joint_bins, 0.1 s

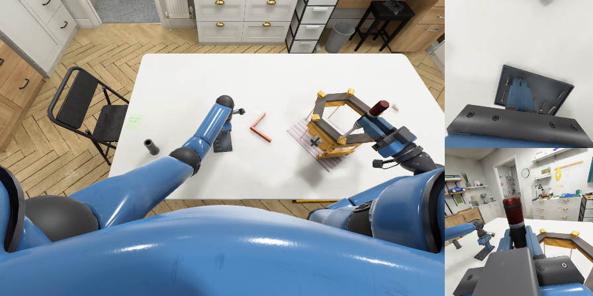R joints 67 10 106 94 -97 -63, 429 -470 344, 86 51 0, 51 -86 0, 29. L joints -24 34 51 0 -84 126, 579 -10 15, 0 0 -100, -98 -21 0, 2. Torso joints 681. Base. Head 0 64. Camera 92 0 826, 44 0 -90, 0 -100 0

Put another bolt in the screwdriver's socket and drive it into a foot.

128 128 127 128 128 127 0 128 128 128 128 128 128 0 128 128 128 128 128 128
